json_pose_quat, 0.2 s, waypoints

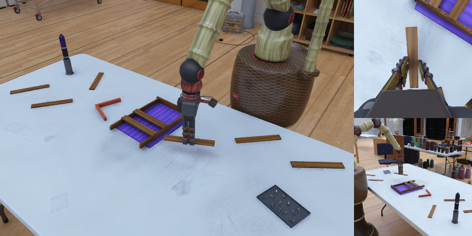R 568 274 97, 0 1 -100, -53 -85 -1, 30. Base. Camera 941 1106 828, -29 -76 -58, -93 36 0
{"arm": {"position": [0.568, 0.274, 0.097], "rotation": [0.005, -0.961, 0.278, -0.001], "gripper": 0.030}, "base": [0.000, 0.000, 0.000]}

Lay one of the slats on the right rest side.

{"arm": {"position": [0.571, 0.220, 0.095], "rotation": [0.000, -0.946, 0.324, 0.000], "gripper": 0.025}}
